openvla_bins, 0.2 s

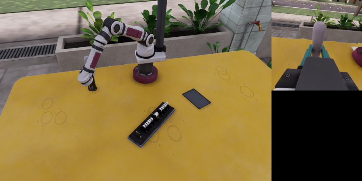R -282 -134 1183, -15 -32 94, 99 -13 11, 29. Camera 860, -2 -73 -68

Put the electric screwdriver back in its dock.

128 130 131 128 128 128 0
